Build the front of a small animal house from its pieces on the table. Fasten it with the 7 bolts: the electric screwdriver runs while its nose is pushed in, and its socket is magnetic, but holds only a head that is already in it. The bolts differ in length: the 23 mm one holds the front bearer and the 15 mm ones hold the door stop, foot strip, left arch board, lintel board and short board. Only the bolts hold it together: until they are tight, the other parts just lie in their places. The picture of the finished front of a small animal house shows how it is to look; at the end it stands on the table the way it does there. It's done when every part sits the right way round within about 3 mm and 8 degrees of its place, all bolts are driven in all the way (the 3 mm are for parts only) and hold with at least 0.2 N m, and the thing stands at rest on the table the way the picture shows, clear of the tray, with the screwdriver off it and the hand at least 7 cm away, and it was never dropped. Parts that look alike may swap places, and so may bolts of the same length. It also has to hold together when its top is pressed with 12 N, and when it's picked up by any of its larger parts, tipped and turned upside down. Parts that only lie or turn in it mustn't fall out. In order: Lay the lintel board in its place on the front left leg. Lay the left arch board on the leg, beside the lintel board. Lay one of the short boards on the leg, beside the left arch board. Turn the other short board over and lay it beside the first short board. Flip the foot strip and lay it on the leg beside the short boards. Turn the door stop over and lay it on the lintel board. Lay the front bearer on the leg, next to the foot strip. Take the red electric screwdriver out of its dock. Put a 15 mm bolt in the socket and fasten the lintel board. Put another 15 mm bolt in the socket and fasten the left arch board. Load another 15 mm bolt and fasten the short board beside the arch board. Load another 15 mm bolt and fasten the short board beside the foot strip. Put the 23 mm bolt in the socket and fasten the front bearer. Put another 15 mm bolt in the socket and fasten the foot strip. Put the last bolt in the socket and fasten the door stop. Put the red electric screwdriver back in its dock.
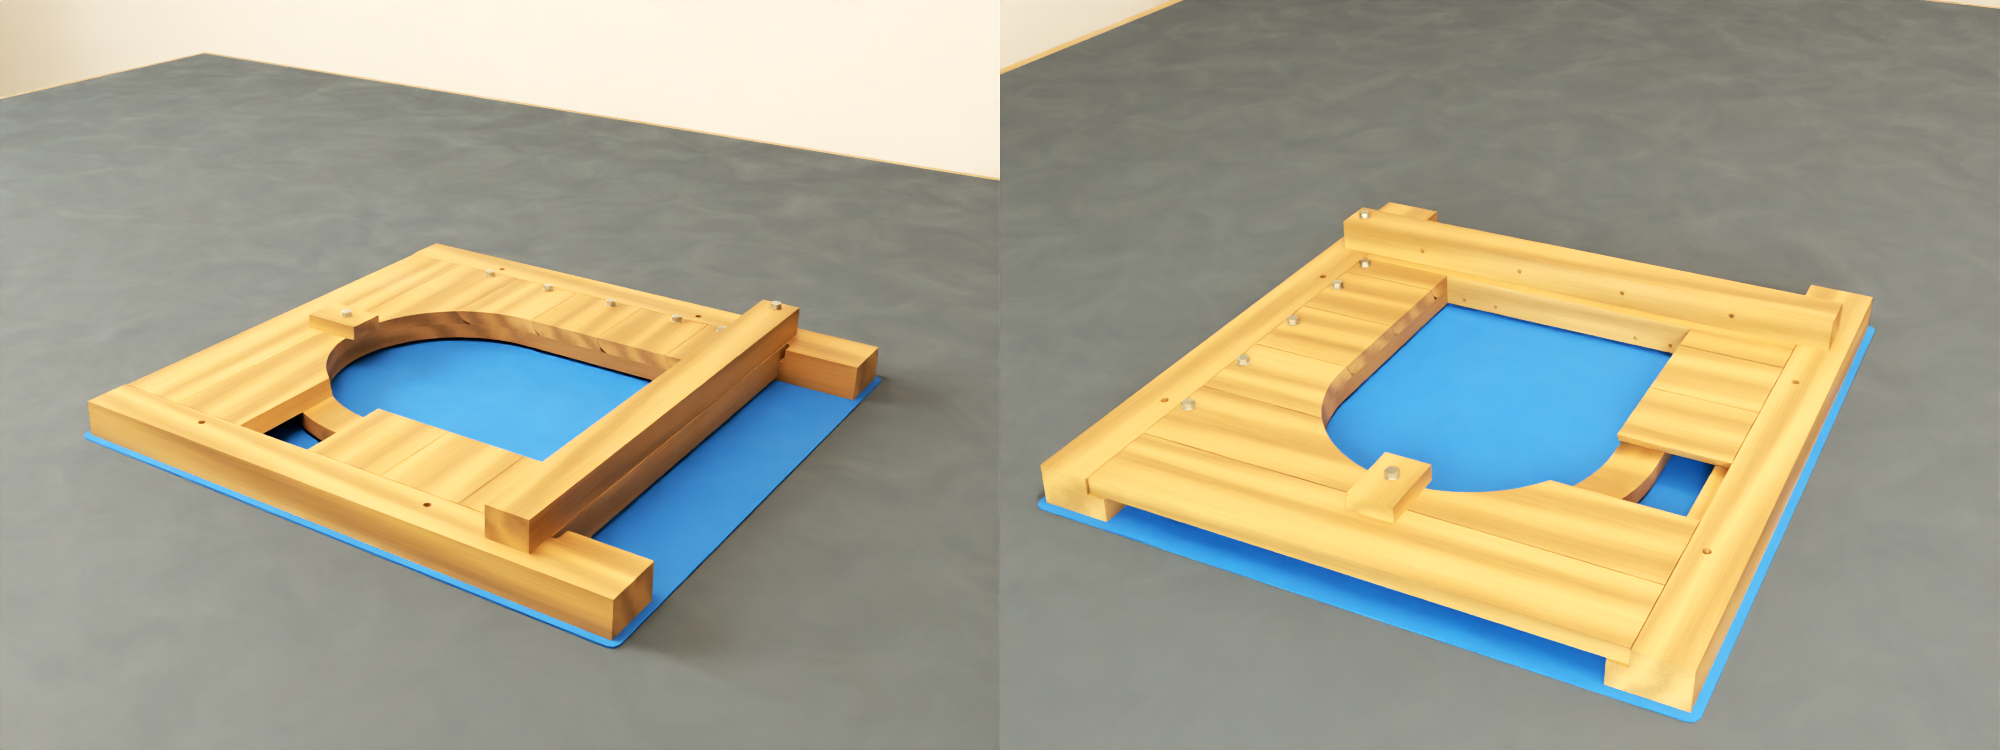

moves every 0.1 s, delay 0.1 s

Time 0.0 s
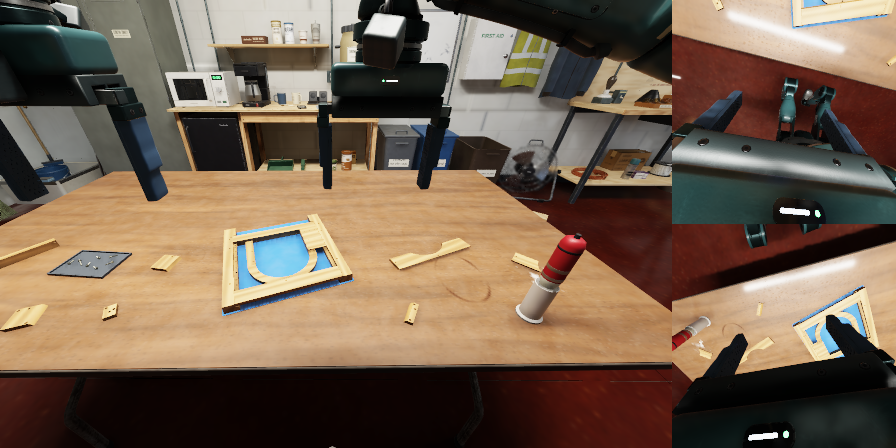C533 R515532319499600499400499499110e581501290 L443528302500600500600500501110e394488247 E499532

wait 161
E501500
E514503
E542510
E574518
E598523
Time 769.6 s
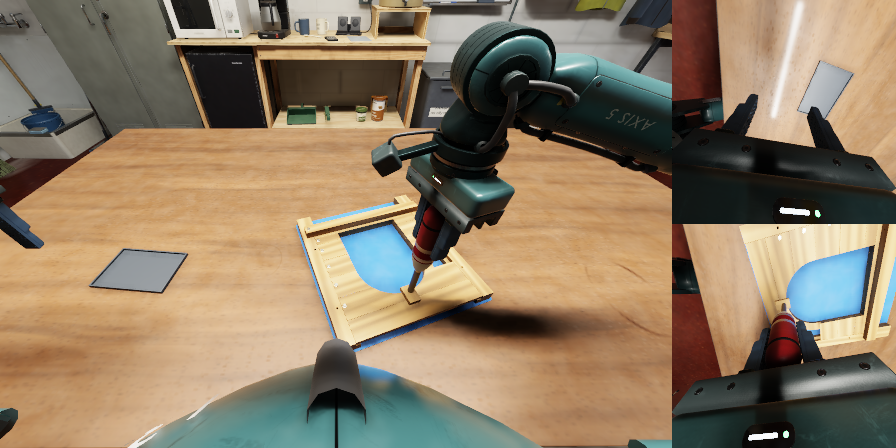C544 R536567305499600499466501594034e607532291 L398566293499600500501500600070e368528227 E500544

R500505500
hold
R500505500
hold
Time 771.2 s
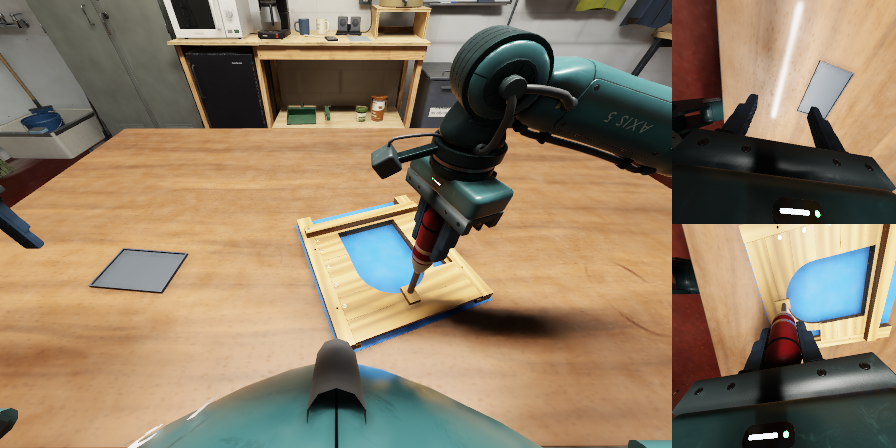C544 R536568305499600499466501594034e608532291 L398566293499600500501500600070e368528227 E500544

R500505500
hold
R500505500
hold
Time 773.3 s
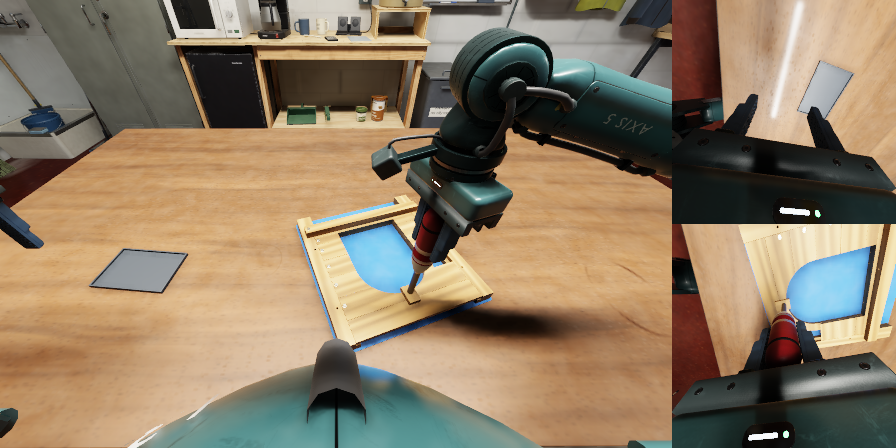C544 R536568305499600499466500594034e608532291 L398565293499600500501500600070e368528227 E500544

hold
hold
hold
hold
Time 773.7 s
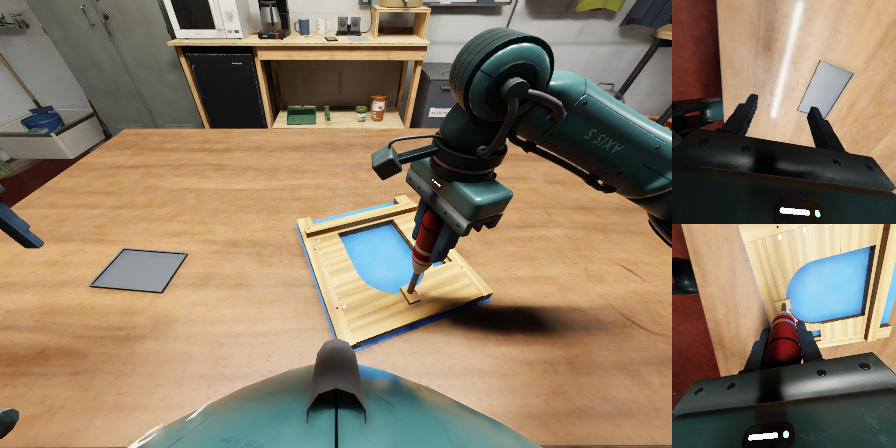C544 R536568305499600499466500594034e604543294 L398566293499600500501500600070e368528227 E500544

hold
hold
hold
hold
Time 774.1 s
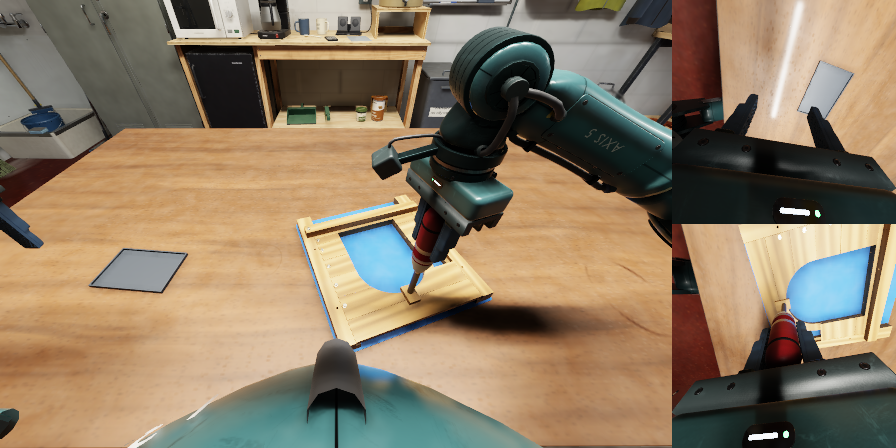C544 R536568305499600499466500594034e604543294 L398566293499600500501500600070e368528227 E500544

hold
hold
hold
hold
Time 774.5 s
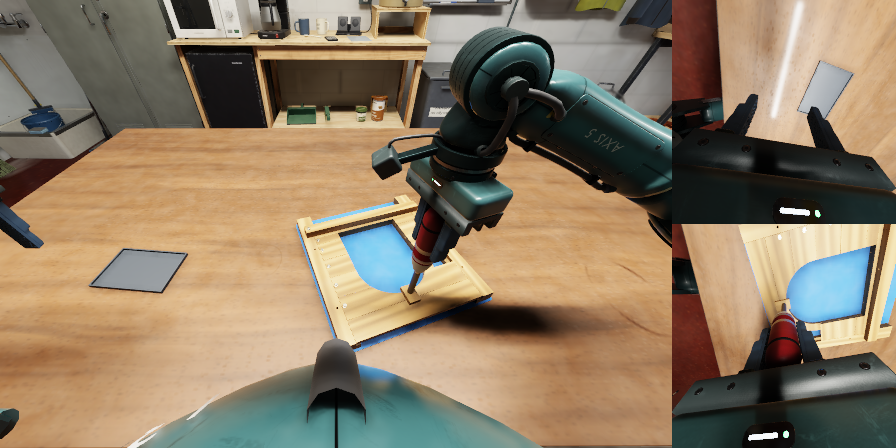C544 R536568305499600499466500594034e604543294 L398566293499600500501500600070e368528227 E500544

hold
hold
hold
hold
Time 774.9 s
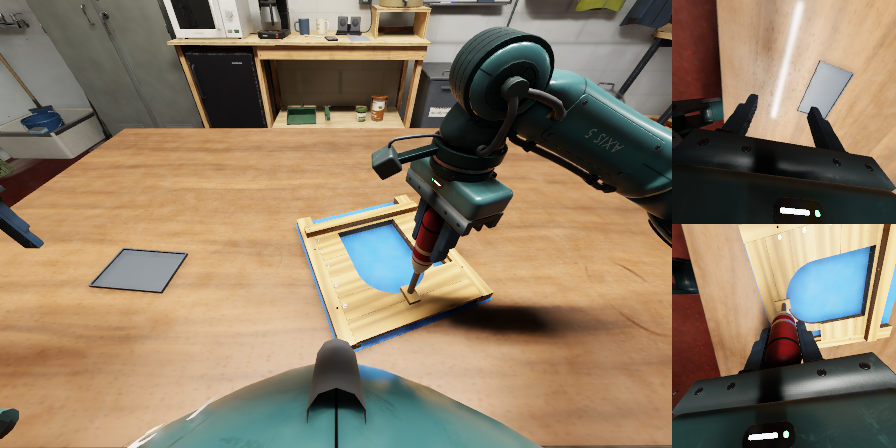C544 R536568305499600499466500594034e604543294 L398566293499600500501500600070e368528227 E500544

hold
hold
hold
hold
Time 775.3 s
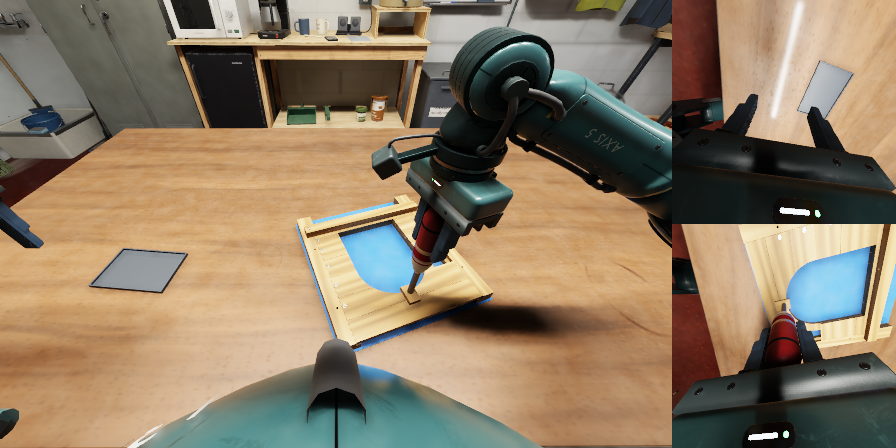C544 R536568305499600499466500594034e604543294 L398566293499600500501500600070e368528227 E500544

hold
hold
hold
hold
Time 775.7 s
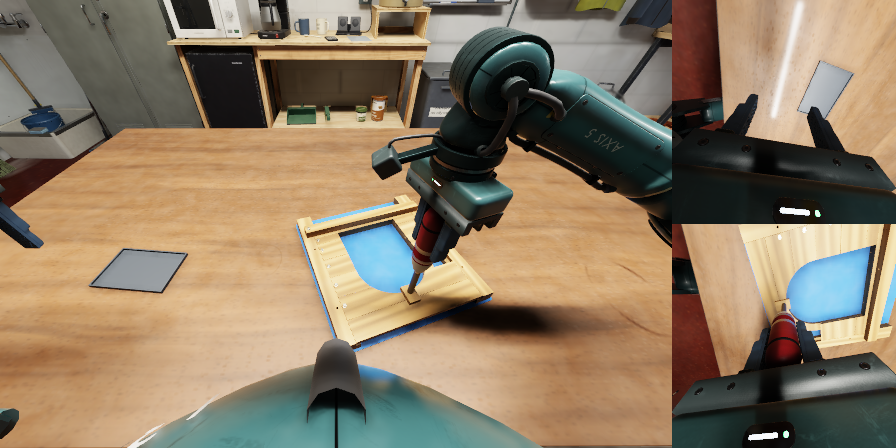C544 R536568305499600499466500594034e604543294 L398566293499600500501500600070e368528227 E500544

hold
hold
hold
hold
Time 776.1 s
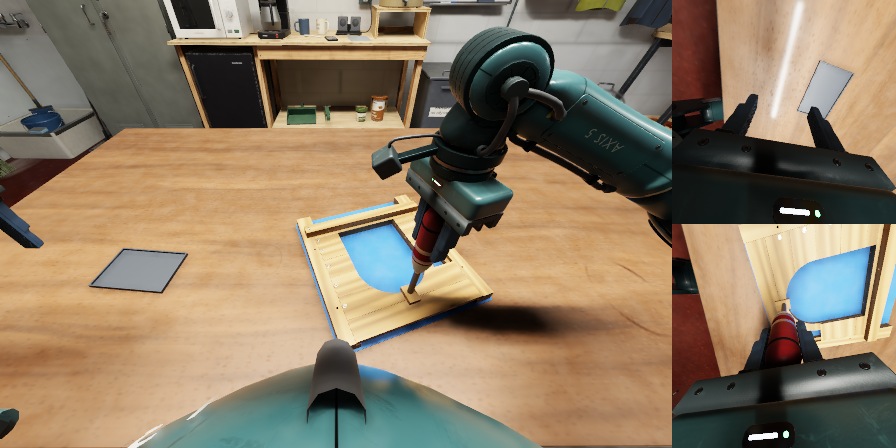C544 R536568305499600499466500594034e604543294 L398566293499600500501500600070e368528227 E500544

hold
hold
hold
hold
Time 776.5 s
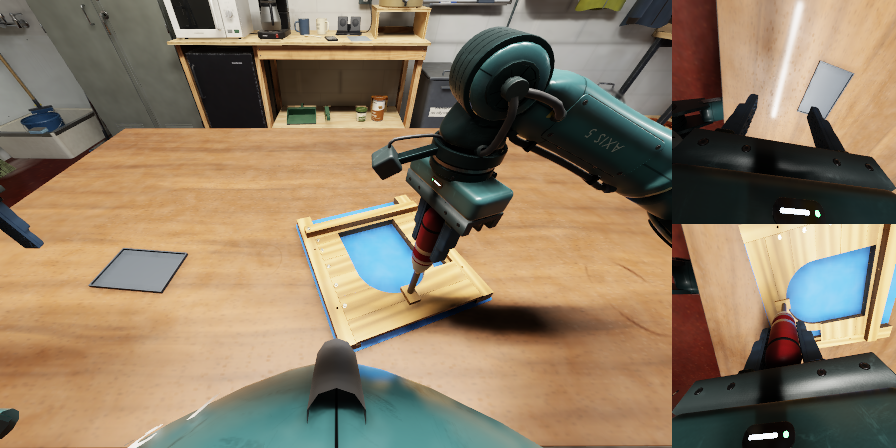C544 R536568305499600499466500594034e604543294 L398566293499600500501500600070e368528227 E500544

hold
R500504501
R499503501e502497499
R499501500
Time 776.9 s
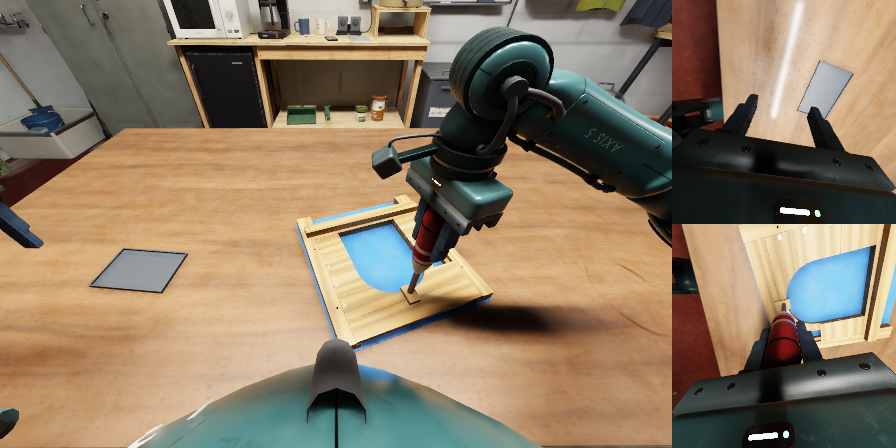C544 R536568305499600499466501594034e604543294 L398566293499600500501500600070e368528227 E500544

R500497500e503490498
R500493499 Le500504501
R501487500e504484497
R504479502e506474495 Le499505501
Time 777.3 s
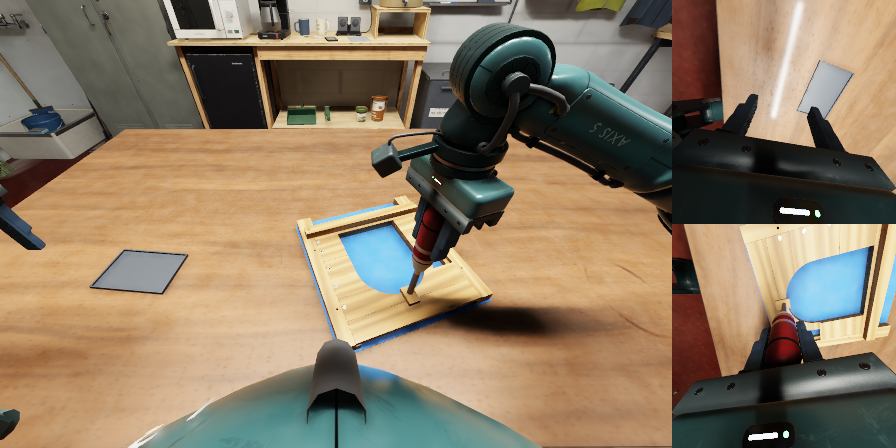C544 R536566304499600499466501594034e605540293 L398565293499600500501500600070e368527226 E500544

R510476505500501500500e510472491
R519479507500502500500e516474485
R527483511500503500500e520478479
R532484513500503500500e522479475
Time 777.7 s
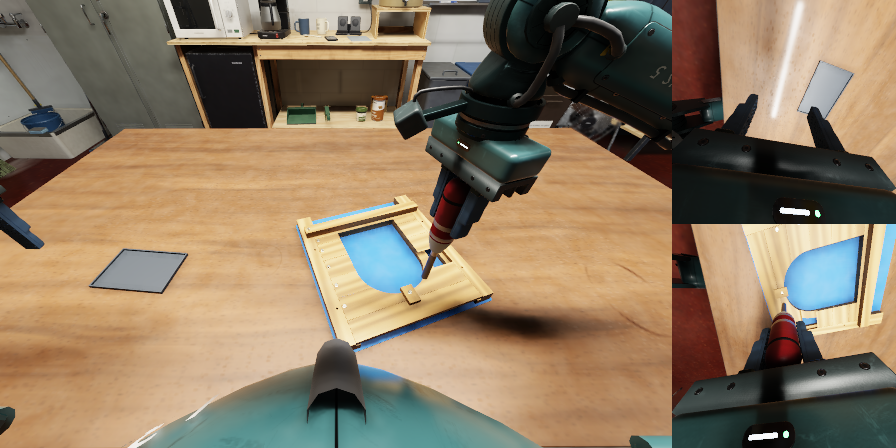C544 R542557307499600499468501595034e609529289 L398566293499600500501500600070e368529227 E500544

R535486514500503500500e521483474
R537487515501503500500e519485475 Le500496499
R537487516501504500500e516486477
R537487515500504499500e513488479
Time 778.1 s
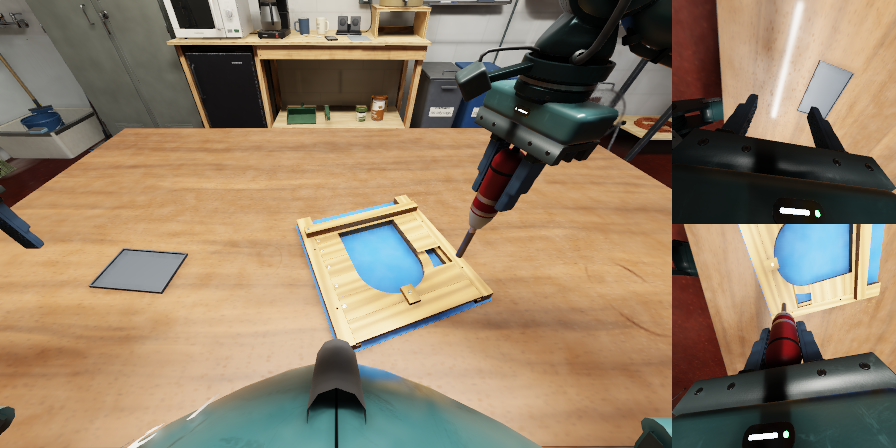C544 R557552314498600499472500596034e618522278 L398566293499600500501500600070e368529227 E500544

R535488513500503499500
R531489511500502500500
R525491509500502500500e505496489
R517493506 Le500500500
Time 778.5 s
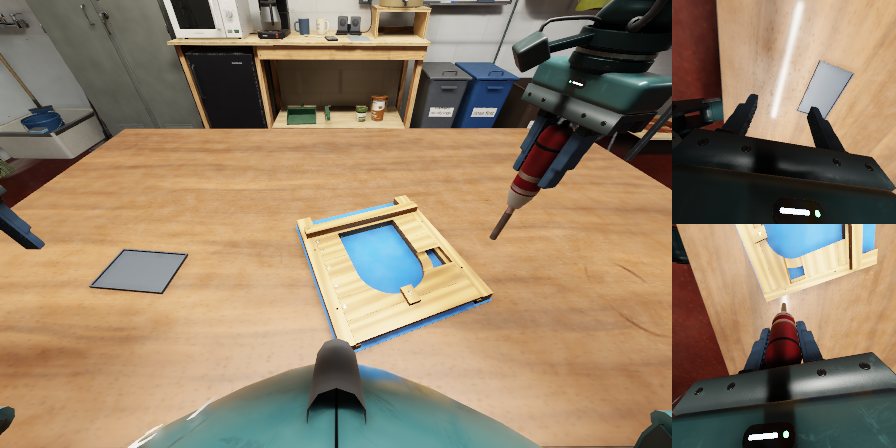C544 R572547319498600499476500597034e623519271 L398566293499600500501500600070e368529227 E500544

R509495504501501499500
hold
hold
hold
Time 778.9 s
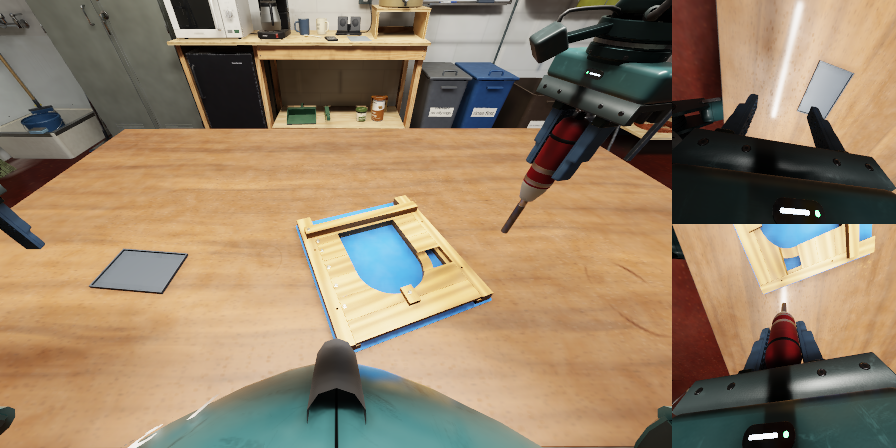C544 R576546321499600500478500597034e624518269 L398566293499600500501500600070e368529227 E500544

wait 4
B499498500
B498495500
B496491500
B494487500
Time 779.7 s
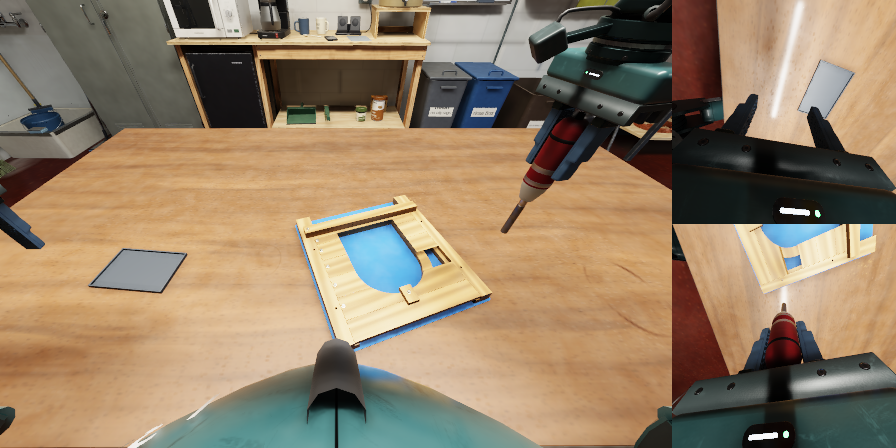C544 R575546321499600500478500597034e624518269 L398566293499600500501500600070e368529227 E500544

B492484500
B491481500
B490477500
B489474500
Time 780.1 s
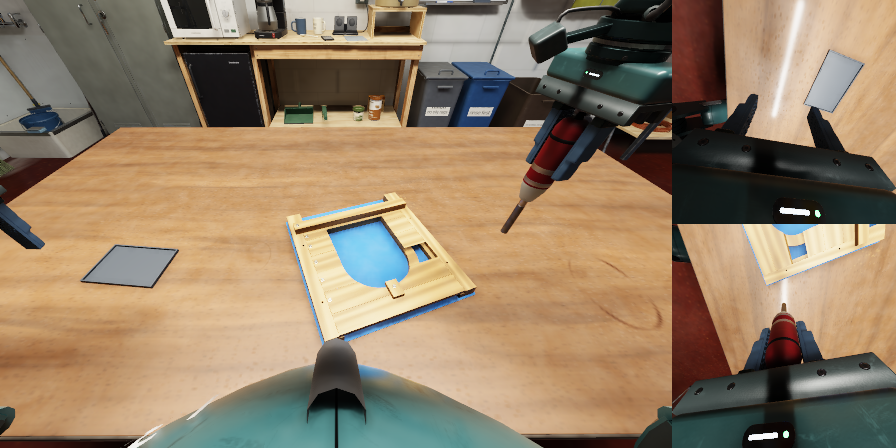C544 R575546321499600500478500597034e624518269 L398566293499600500501500600070e368529227 E500544

B487472500
B486470499
B485468499
B484466500
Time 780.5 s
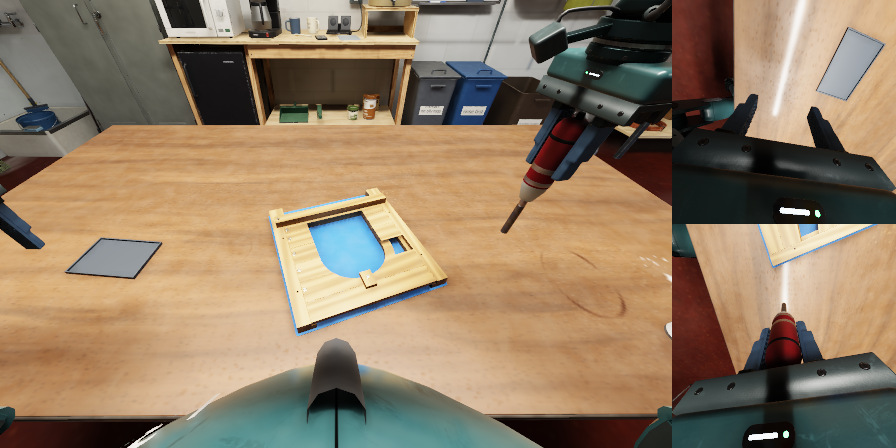C544 R576546321499600500478500597034e624518269 L398566293499600500501500600070e368529227 E500544

B484465500
B483463500
B483462500
B482462500
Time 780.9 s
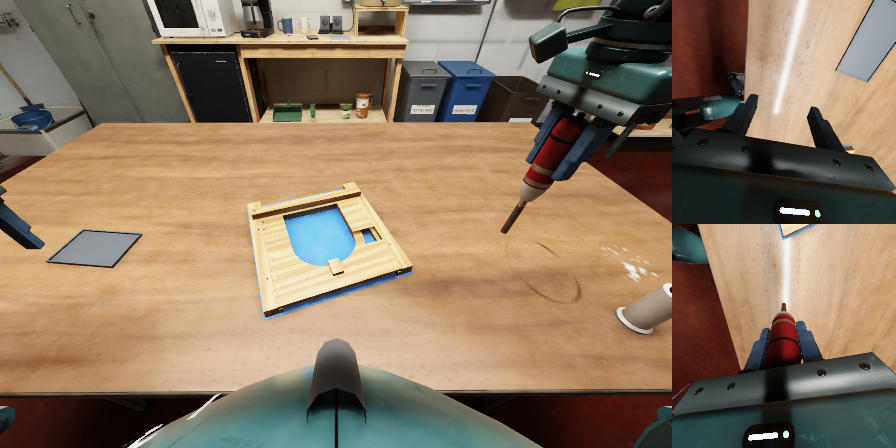C544 R576546321499600500478500597034e624518269 L398566293499600500501500600070e368529227 E500544

B482462499
B482462499
B483462500
B483462500
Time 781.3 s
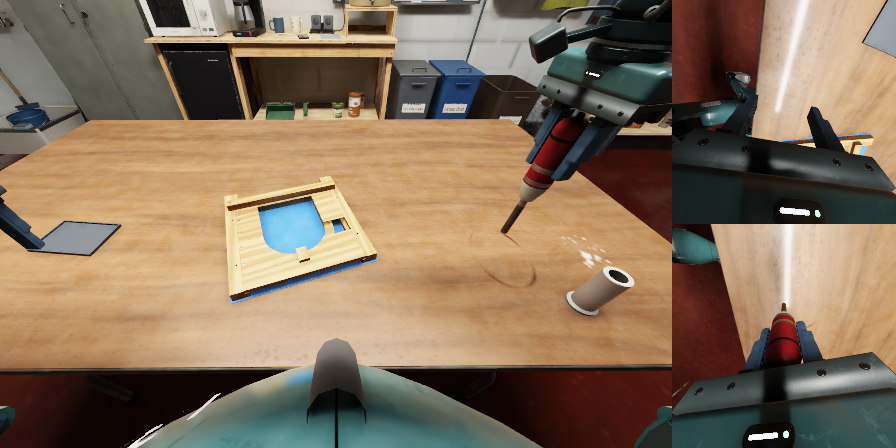C544 R575546321499600500478500597034e624518269 L398566293499600500501500600070e368529227 E500544

B483464500
B484465500
B485467500
R500499500 B486469500
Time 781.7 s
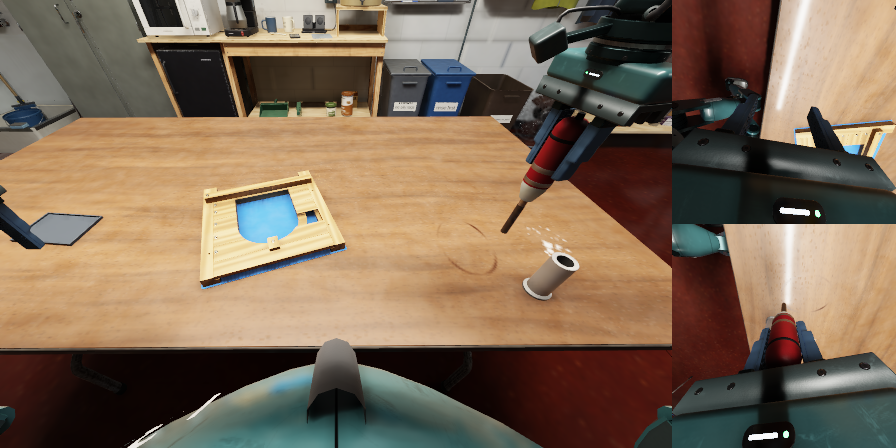C544 R575546321499600500478500597034e624518269 L398566293499600500501500600070e368529227 E500544

B487472500
B488474500
B489477499
B491480499
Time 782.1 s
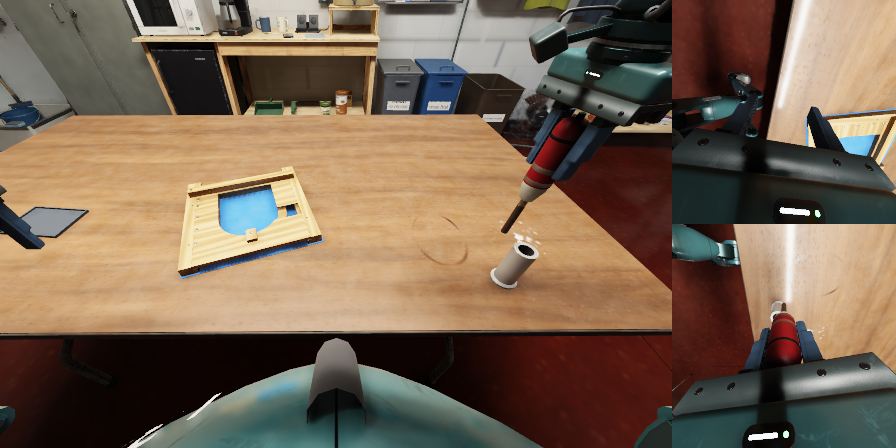C544 R576546321499600500478500597034e624518269 L398566293499600500501500600070e368529227 E500544

B492483500
B494486500
B495489500
B497493500
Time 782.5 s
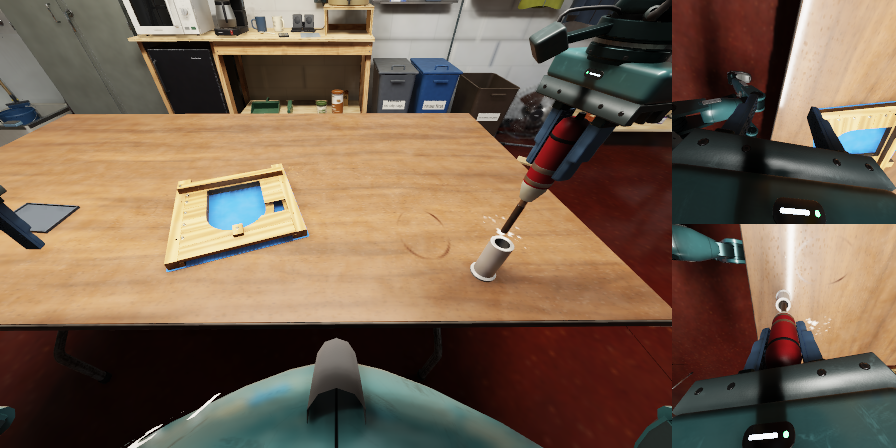C544 R576546321499600500478500597034e624518269 L398566293499600500501500600070e368529227 E500544

hold
hold
hold
hold
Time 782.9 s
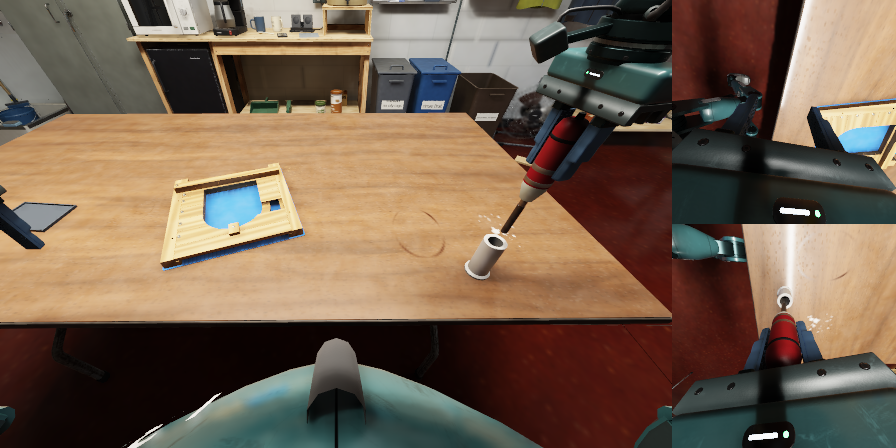C544 R576546321499600500478500597034e624518269 L398566293499600500501500600070e368529227 E500544

hold
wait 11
R500500500
R500502501
R500503502
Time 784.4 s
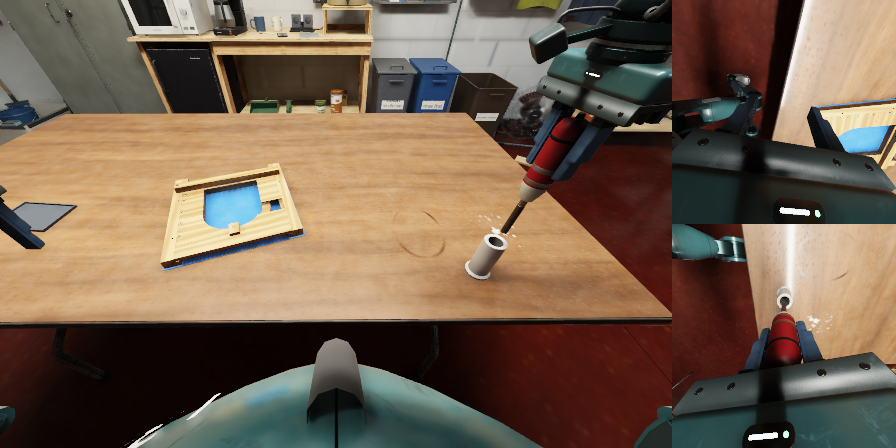C544 R576546321499600500478500597034e624518269 L398566293499600500501500600070e368529227 E500544

R500503502500500501500
R500502501
R500501500
hold
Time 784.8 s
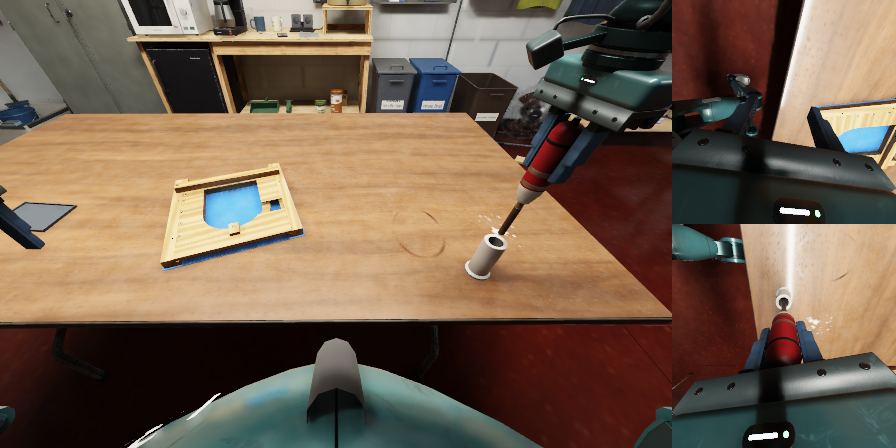C544 R576547321498600500478500597034e624519269 L398566293499600500501500600070e368529227 E500544

hold
hold
R500499500
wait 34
R500501500
R500503500
R500507500
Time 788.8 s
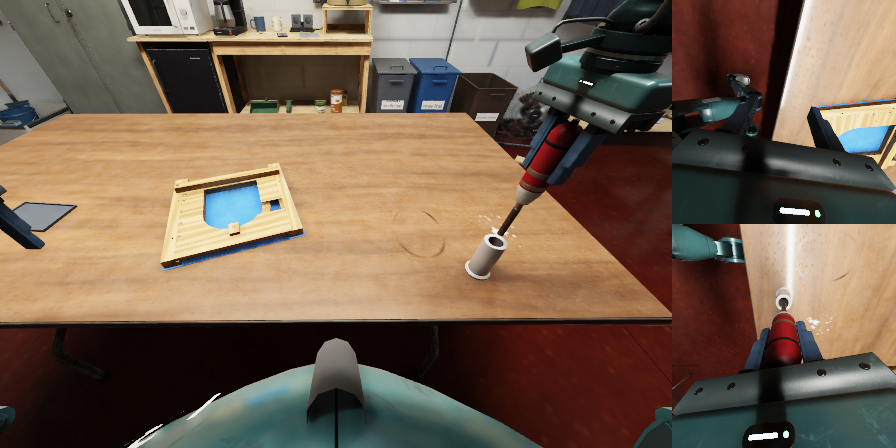C544 R576548321498600500478500597034e624519269 L398566293499600500501500600070e368529227 E500544

R500512499
R501518499
R501523500
R500527500
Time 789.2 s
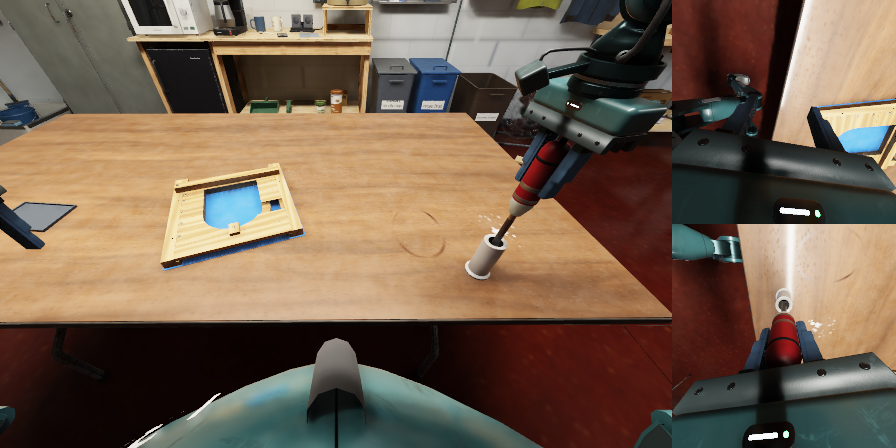C544 R576555321498600500478500597034e625521268 L398566293499600500501500600070e368529227 E500544

R499528500
R500526500
R500523500
R500517500
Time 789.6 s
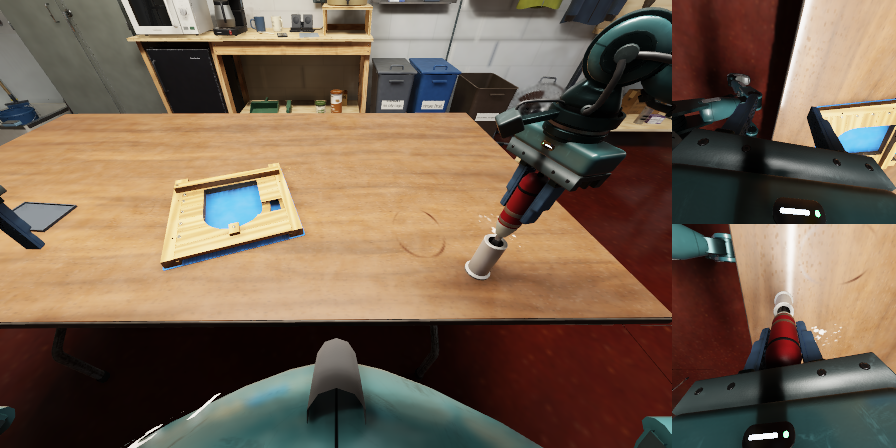C544 R576567321498600500478500597034e627526267 L398566293499600500501500600070e368529227 E500544

R500511499
R500507499
R500505500
R500503500
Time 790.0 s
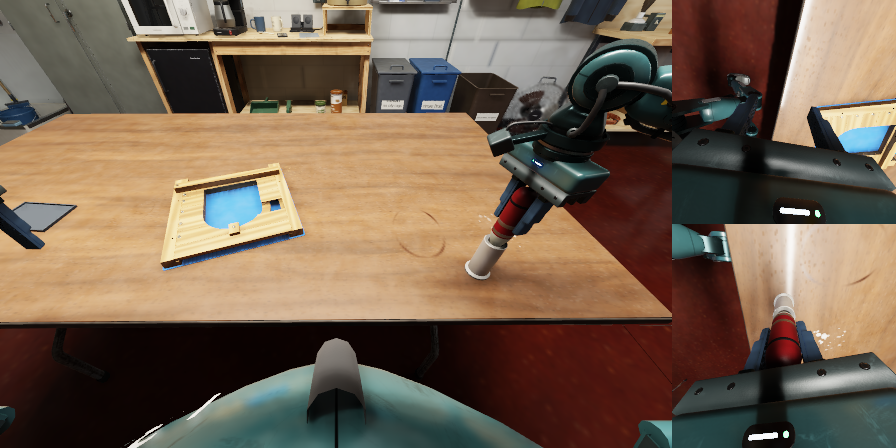C544 R576572321498600500478499597034e627528267 L398566293499600500501500600070e368529227 E500544

R500502500
hold
hold
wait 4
Re499530507
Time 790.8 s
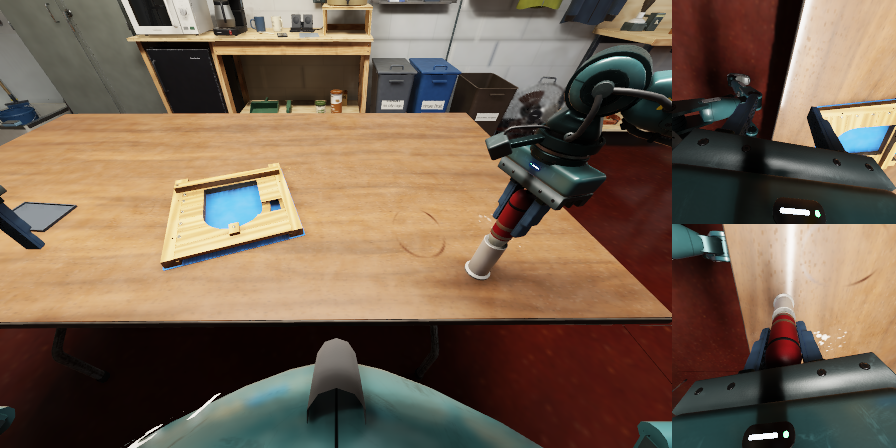C544 R576573321498600500478499597034e627529267 L398566293499600500501500600070e368529227 E500544

Le500500500
hold
hold
hold
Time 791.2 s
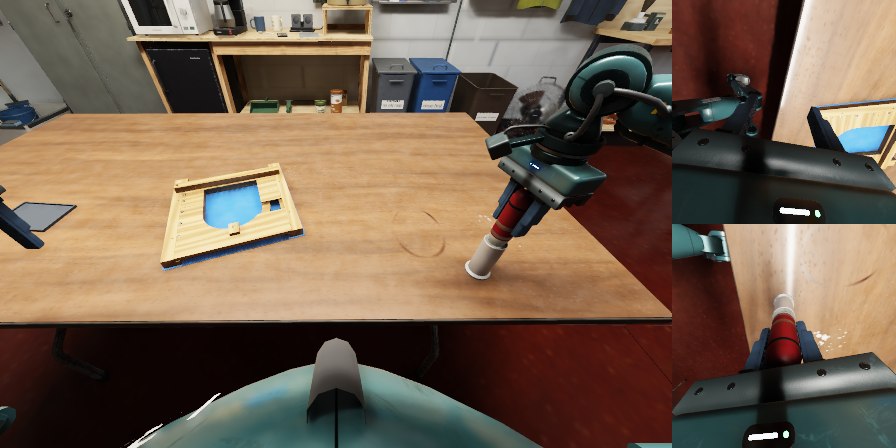C544 R576573321498600500478499597034e627535268 L398566293499600500501500600070e368529227 E500544

hold
hold
R500499500499500500508
hold
R500500500500500500515
